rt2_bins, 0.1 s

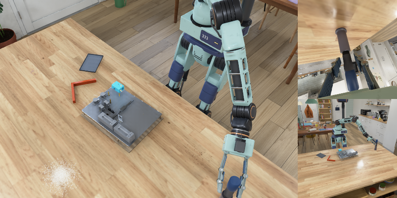R 571 565 883, 76 44 -48, -50 86 -1, 52. Base. Camera 1014 630 1765, -45 -48 -75, -72 69 0

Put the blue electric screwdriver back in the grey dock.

0 123 125 131 128 128 128 158 128 128 128
